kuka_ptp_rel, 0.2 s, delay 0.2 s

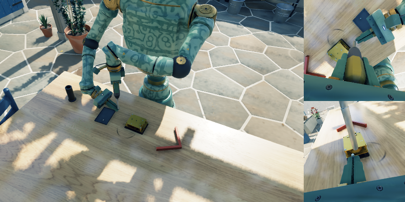R joints 18 32 -42 81 128 -60 100, 391 -75 75, 9 93 -35, 100 -9 0, 2. L joints 79 4 -84 91 113 -116 70, 401 -55 249, 0 -1 -100, -81 -59 0, 31. Torso joints 400. Base. Camera 1056 404 983, -64 -26 -72, -41 91 3

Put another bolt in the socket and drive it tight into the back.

R: PTP_REL {A1 0.80, A2 -0.42, A3 -0.27, A4 -0.38, A5 -0.22, A6 -0.01, A7 0.57}
R: GRIP(0.0)
L: GRIP(0.0)
